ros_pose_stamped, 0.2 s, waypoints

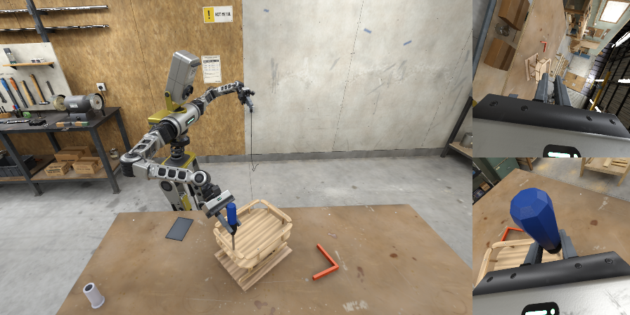R 549 -581 330, 70 -38 -61, -48 -88 0, 32. L 410 276 490, 59 -69 -42, 27 -32 91, 13. Base. Camera 739 -1111 944, -26 82 -51, 96 28 -4
right_pose: {position: {x: 0.5493, y: -0.5809, z: 0.3296}, orientation: {x: 0.869, y: -0.220, z: 0.429, w: 0.111}}
right_gripper: {position: 0.0318}
left_pose: {position: {x: 0.4101, y: 0.2756, z: 0.4899}, orientation: {x: 0.792, y: 0.290, z: 0.186, w: 0.505}}
left_gripper: {position: 0.0130}
base: {forward: 0.0000, left: 0.0000, turn_left: 0.000}

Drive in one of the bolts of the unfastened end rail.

right_pose: {position: {x: 0.5492, y: -0.5810, z: 0.3271}, orientation: {x: 0.868, y: -0.221, z: 0.430, w: 0.109}}
right_gripper: {position: 0.0219}
left_pose: {position: {x: 0.4103, y: 0.2755, z: 0.4899}, orientation: {x: 0.792, y: 0.290, z: 0.185, w: 0.505}}
